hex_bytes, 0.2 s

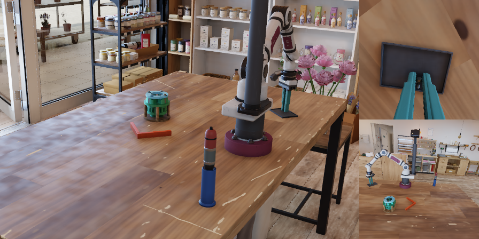R 484 645 2016, 0 100 0, -38 0 93, 11. Camera 665, 1 33 94, 100 -3 0

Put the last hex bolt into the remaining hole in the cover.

7FC80A774800800800FFF
